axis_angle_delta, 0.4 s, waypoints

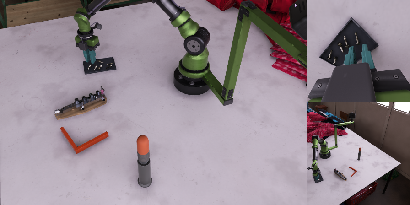R 394 -284 38, 0 0 -100, 75 -67 0, 18. Camera 510 875 858, -25 -67 -70, -93 35 -1

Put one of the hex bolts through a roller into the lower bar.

position: 0.2 0.0 -2.1; rotation: -0.09 0.09 0.99 0.8
